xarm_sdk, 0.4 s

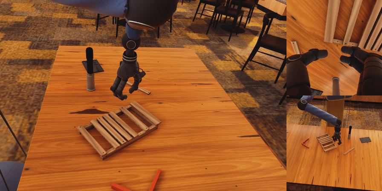R 699 -204 80, -1 0 -100, -95 -33 0, 34, tips 0 -29 159, 15 27 160, -15 28 160. Base. Camera 275 -962 708, 46 67 -58, 86 -50 10
arm.set_servo_cartesian([698.7, -204.3, 79.6, 179.7, 0.3, -71.0])
arm.set_gripper_position(191)
arm.move_thumb(0.0, -29.1, 158.7)
arm.move_index(15.2, 27.5, 160.1)
arm.move_middle(-15.2, 27.8, 160.4)
base.move(0.0, 0.0, 0.0)

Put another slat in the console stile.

arm.set_servo_cartesian([767.4, -135.0, 79.6, 179.9, 0.2, -67.2])
arm.set_gripper_position(192)
arm.move_thumb(0.0, -29.2, 158.5)
arm.move_index(15.2, 27.9, 160.0)
arm.move_middle(-15.2, 27.8, 160.3)
